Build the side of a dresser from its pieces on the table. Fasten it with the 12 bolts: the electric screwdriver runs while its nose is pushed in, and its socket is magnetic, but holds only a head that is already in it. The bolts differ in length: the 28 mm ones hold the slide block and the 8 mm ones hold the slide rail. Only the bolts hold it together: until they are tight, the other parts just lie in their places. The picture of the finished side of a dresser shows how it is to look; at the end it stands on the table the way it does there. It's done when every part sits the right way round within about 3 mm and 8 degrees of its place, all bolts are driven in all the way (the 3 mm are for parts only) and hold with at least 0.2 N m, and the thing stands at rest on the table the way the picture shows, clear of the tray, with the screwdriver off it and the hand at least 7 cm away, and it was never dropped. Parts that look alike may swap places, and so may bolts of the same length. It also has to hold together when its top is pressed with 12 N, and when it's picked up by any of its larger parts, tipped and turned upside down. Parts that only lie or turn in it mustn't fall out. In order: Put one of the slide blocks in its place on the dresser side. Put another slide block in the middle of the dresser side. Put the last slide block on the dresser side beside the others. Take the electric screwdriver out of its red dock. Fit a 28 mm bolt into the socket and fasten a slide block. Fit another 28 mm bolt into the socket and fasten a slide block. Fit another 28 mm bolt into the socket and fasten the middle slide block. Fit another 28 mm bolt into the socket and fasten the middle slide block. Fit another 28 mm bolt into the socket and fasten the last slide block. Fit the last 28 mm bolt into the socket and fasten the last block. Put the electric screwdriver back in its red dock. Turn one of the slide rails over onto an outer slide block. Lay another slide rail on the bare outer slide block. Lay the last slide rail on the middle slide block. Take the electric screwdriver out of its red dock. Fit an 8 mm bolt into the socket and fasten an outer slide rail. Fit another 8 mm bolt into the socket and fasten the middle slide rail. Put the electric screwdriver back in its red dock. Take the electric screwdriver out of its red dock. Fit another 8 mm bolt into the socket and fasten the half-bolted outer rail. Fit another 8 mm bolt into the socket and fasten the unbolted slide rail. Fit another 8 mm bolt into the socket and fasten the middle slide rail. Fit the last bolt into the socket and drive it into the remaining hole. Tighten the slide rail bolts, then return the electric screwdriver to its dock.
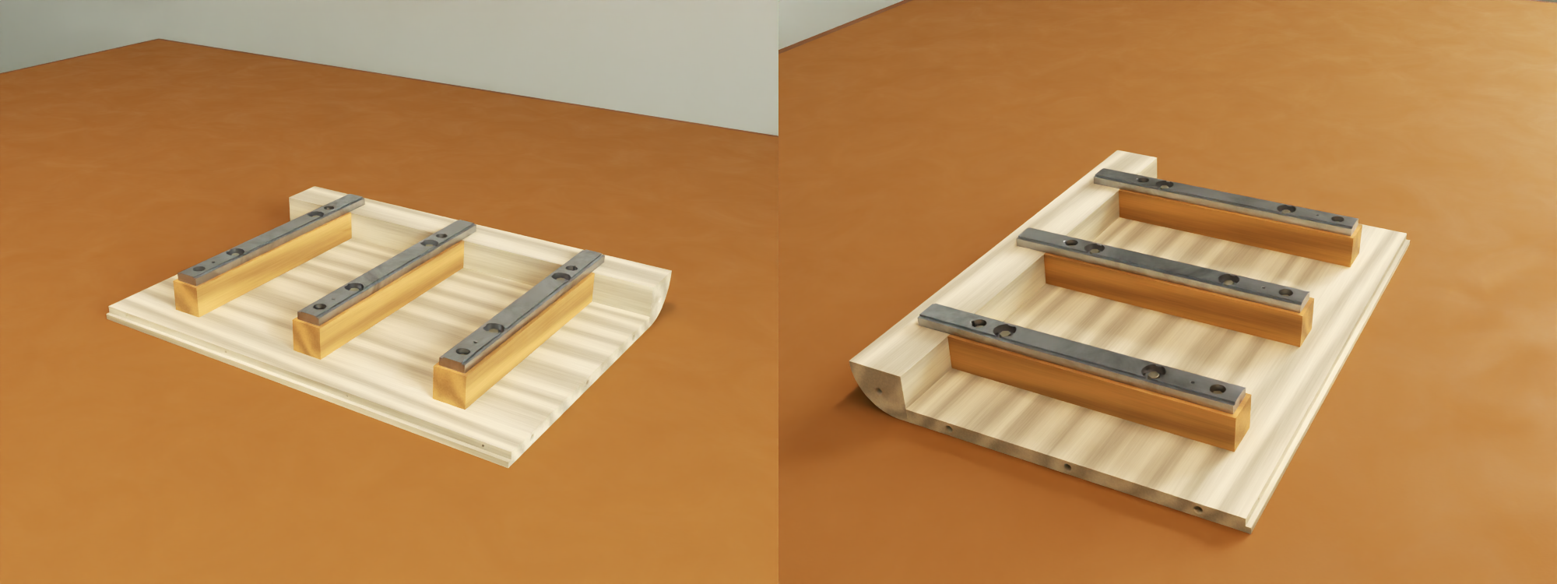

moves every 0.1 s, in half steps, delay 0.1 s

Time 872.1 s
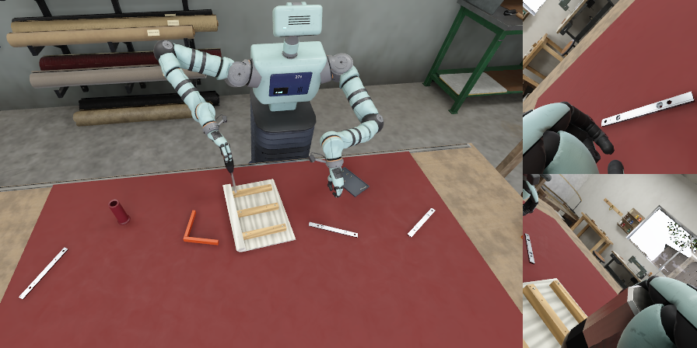C549 R470702447524591466543459420024t510519604i519558606m504554605e408634528 L575724422500600500464500593003t514472590i515449591m505464562e624692493

R494460513501498498500t503522494
R497450501510496498500i498484495
R501446492519496497500
R509450491527494499500
R517458492532494501500
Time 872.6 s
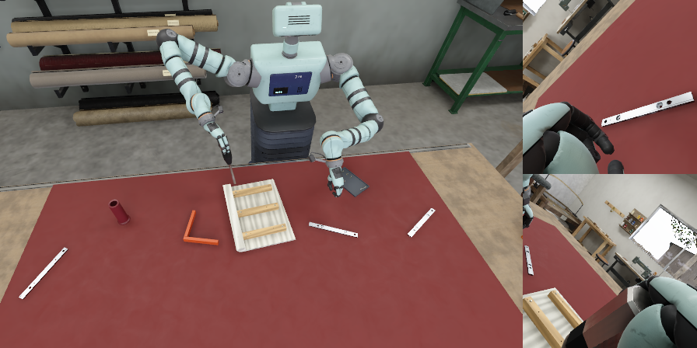C549 R469691448527593474544464418024t509519604i519558606m504553605e412625533 L575723422500600500464500593003t514472590i515449591m505464562e624692493

R523460488532496506500
R525460487531498510500
R527464488529498513500e583446461
R525470489525498513500e558470465
R515478491517500510500e528492473
